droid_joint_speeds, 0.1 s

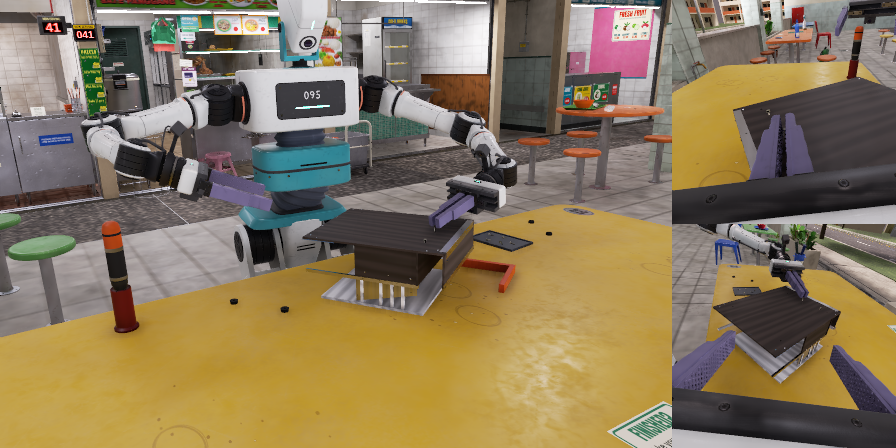R joints 58 75 -62 87 -29 67 -85, 488 -264 238, 20 91 -36, 98 -21 0, 128. L joints 65 40 -79 65 -22 48 -91, 621 82 166, 27 -93 -24, -95 -30 7, 6. Torso joints 335. Base. Camera 1543 -577 500, -87 40 -29, 42 91 -4

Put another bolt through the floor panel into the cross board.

[0.00, 0.00, 0.00, 0.00, 0.00, 0.00, 0.00, 0.00, -0.01, 0.03, 0.00, 0.07, 0.00, -0.08, 0.02, 1.00, 0.000, 0.000, 0.000, 0.00]
